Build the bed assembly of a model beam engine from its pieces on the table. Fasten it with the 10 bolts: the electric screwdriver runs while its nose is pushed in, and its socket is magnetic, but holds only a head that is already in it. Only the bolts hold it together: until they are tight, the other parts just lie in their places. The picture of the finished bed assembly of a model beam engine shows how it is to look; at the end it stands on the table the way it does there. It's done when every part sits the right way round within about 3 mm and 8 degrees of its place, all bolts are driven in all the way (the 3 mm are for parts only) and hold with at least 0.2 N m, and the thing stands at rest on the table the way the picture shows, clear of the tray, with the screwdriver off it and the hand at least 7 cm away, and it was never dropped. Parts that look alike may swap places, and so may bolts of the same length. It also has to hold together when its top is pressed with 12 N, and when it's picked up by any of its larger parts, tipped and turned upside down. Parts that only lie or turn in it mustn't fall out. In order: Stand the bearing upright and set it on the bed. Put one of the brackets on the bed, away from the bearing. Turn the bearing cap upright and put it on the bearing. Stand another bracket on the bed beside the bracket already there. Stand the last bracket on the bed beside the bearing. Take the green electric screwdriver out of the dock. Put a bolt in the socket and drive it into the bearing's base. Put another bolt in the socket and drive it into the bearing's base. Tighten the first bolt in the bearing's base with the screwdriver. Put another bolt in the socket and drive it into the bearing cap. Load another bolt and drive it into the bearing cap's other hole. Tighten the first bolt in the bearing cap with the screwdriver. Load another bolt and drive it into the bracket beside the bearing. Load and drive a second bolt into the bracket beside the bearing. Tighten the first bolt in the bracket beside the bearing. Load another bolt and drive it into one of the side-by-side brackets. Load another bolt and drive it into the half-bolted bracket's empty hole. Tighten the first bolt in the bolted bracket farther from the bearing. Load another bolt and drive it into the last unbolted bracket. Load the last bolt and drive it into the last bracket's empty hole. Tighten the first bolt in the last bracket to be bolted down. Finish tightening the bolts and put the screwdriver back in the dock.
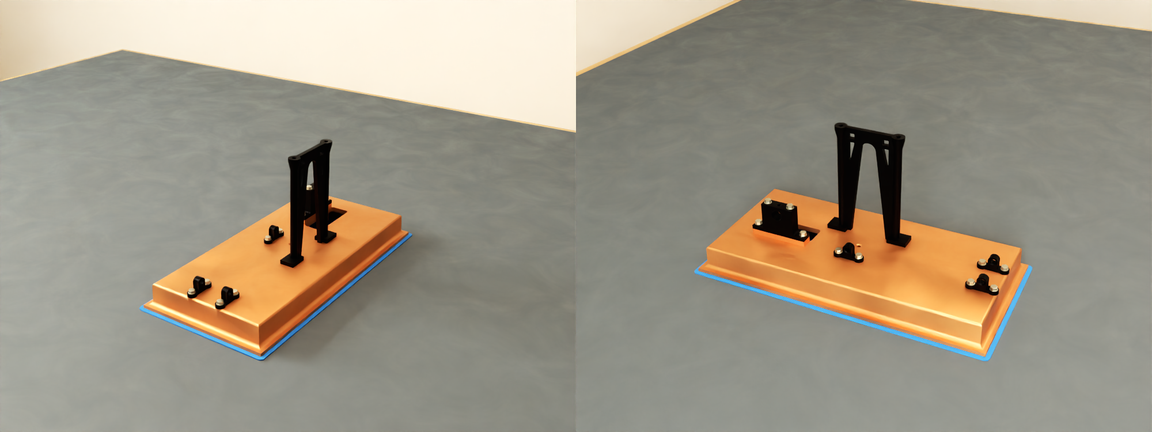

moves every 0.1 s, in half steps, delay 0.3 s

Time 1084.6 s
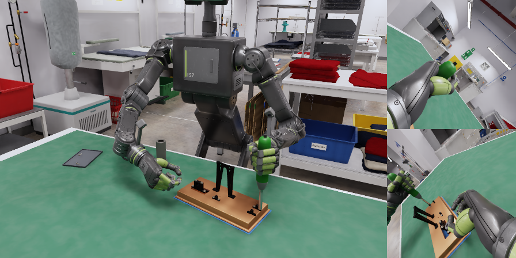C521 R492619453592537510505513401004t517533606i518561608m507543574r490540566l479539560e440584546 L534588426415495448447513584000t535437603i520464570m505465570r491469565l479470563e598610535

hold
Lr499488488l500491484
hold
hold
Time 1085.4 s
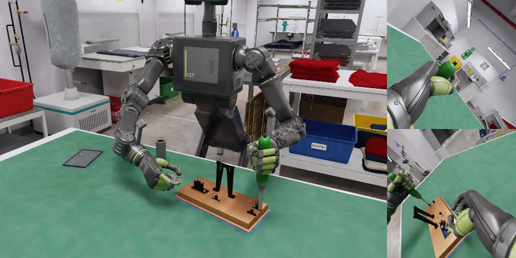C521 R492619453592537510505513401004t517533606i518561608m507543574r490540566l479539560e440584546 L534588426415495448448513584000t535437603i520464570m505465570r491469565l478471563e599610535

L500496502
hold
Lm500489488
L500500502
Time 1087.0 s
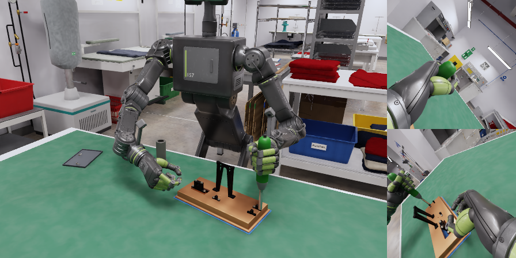C521 R492619453592537510505513401004t517533606i518561608m507543574r490540566l479539560e440584546 L534588426415496448448513584000t535437603i520464570m506466570r491469565l478470563e599610535

R493494507500500498500t500501500i500499500 L500500502
R476488518501500494500t501503499i501497499m500500498r500500498l500500498 L502496502
R456482531500500490500t501504498i501496498m500500497r500500497l501500497 L503492505
R435474543501500484500t501504498i501496498m500500497r500500497e436514541 L503490505
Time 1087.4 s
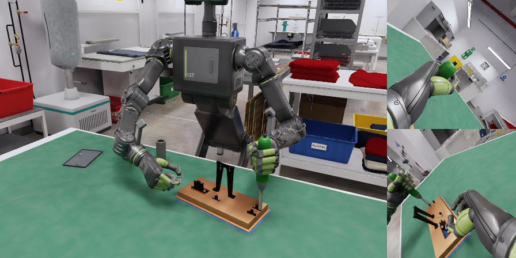C521 R492619453592537510505513401004t517533606i518561608m507543574r490540566l479539560e440584546 L534588426415496448448513584000t535437603i520464570m506466570r491469565l478470563e599610535

R422468551501500482500t500499501i500501501m500500502r500500502l500500502 L503490505
R419468556501500484500i499502502m500500502r500500502l500500502 L501488504
R419470556503500486500 L501484504
R416470558501502492500m499501501r500500501l500500501 L499480506
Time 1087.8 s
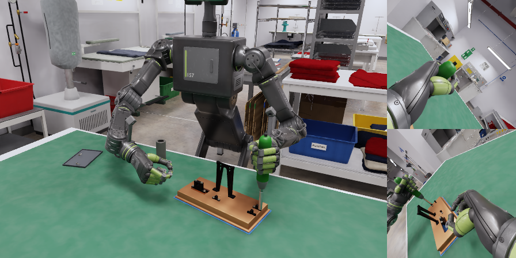C521 R483616459595530510506513401000t518536605i519558606m507543571r490540564l479539557e430587553 L534587426415495448448512584000t535437603i520464570m506466570r491469565l478470563e599610536

R416472560500504498500e436494563 L499484504
R417476562504506503500 L500482502
R417480562505506505500 L500480502
R416484562504506509500 L499480504i501492486
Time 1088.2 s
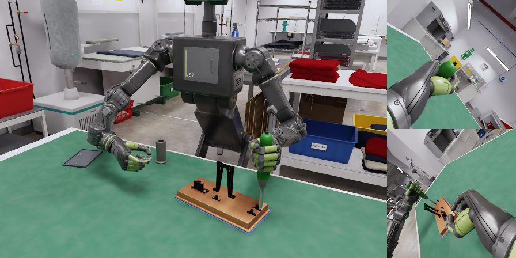C521 R463608472597521508505514401002t518534606i518560608m506543574r490540566l479539559e412589570 L535585427415494448447512584000t535437603i520464570m506466570r491469565l478470563e600609535

R417488564508506514500 L499484504
R421488567511508518500e447458568
R425492568512510523500 L500494502l500490484
R427496568514512525500
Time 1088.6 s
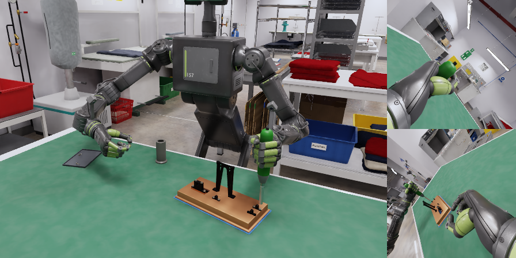C521 R444605486596527503499518402003t518534606i518560608m506544574r490540566l479539560e400584586 L535582427415494448447512584000t535437603i520464570m506466570r491469565l478470563e602607534

R431500565517514528500
R441502558519514528500 L500496502
R450504550520514526500 Lm499488489
R453508544520516524500
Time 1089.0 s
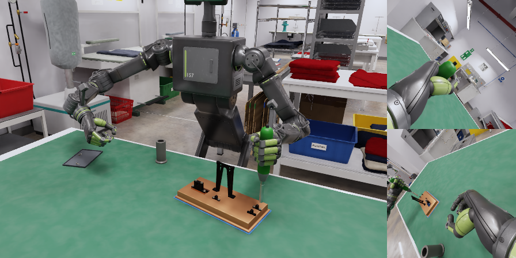C521 R430604498591541499488526404003t518534606i518560608m506544574r490540566l479539560e392576598 L535581427415494448447512584000t535437603i520464570m506466570r491469565l478471563e602607534

R456510539520518524500
R461512536520520524500
R464512532520520522500
R464514532520522522500
